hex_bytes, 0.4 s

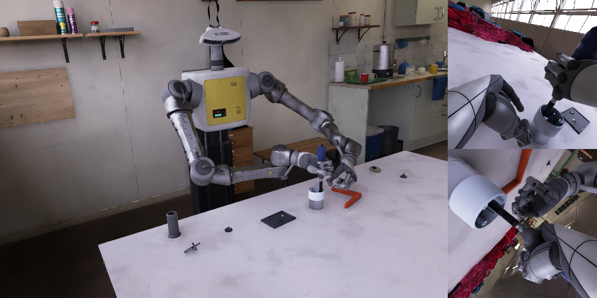R 368 500 1220, 30 2 -95, 95 12 30, 0, tips 23 65 115, 22 42 71, 6 41 72, -10 35 68. L 405 594 1310, -77 57 -28, -34 0 94, 7, tips 17 -34 122, 18 -67 124, 7 -47 80, -11 -44 72. Base. Camera 1427, -2 29 96, 100 7 0

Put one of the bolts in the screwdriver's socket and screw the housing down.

823808801800800800FFF8008008008008008008048027F48008008007FE80B6D4800800800EFC800800800800800800800800800800800800800800800
